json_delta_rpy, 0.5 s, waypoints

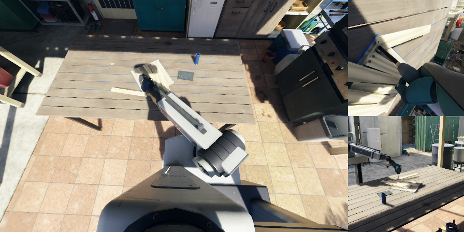R 609 392 129, 81 -31 -50, 15 93 -33, 0, tips 38 65 102, 19 31 75, 5 29 74, -8 26 68, -20 28 64. Base. Camera 5 176 884, 37 1 -93, 3 -100 0

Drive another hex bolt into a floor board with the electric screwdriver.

{"arm": {"position": {"x": 7.2, "y": -9.4, "z": -8.6}, "rotation": {"roll": 2.7, "pitch": 1.3, "yaw": 1.3}, "thumb": {"thumb_x": -3.2, "thumb_y": 6.6, "thumb_z": -3.7}, "index": {"index_x": 0.3, "index_y": 1.1, "index_z": -17.8}, "middle": {"middle_x": 0.0, "middle_y": -0.4, "middle_z": -1.8}, "ring": {"ring_x": 0.6, "ring_y": 0.9, "ring_z": -7.2}, "little": {"little_x": 3.7, "little_y": 1.5, "little_z": -10.1}}, "base": {"forward": 0.1, "left": 0.0, "turn_left": 0.0}}
